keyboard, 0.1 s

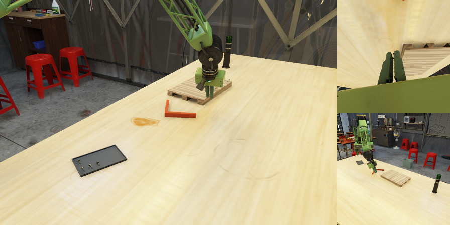R 179 444 1013, 11 93 36, -94 -1 33, 6. Base. Camera 506, 0 45 89, 100 0 0

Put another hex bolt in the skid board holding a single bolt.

> x6 B 17 16 0.5
